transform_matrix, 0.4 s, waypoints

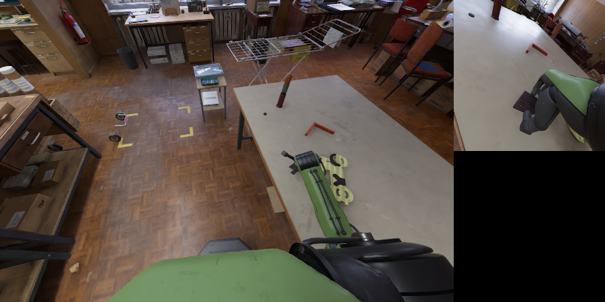R 469 -386 808, 1 1 -100, 64 -77 -1, 24, tips 16 20 107, 17 73 107, 6 45 63, -10 44 56. Base. Head -5 54. Camera 126 -7 1467, 59 -5 -81, -9 -100 0
matrix: 0.772 0.635 0.009 0.469 0.635 -0.772 0.015 -0.386 0.016 -0.005 -1.000 0.808; gripper: 0.024; thumb: 0.016 0.020 0.107; index: 0.017 0.073 0.107; middle: 0.006 0.045 0.063; ring: -0.010 0.044 0.056
base: 0.000 0.000 0.000
head: -0.086 0.941

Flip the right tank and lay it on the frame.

matrix: 0.792 0.611 0.014 0.459 0.611 -0.792 0.004 -0.394 0.013 0.005 -1.000 0.808; gripper: 0.009; thumb: 0.016 0.037 0.102; index: 0.020 0.057 0.101; middle: 0.006 0.045 0.064
base: 0.053 0.001 0.039
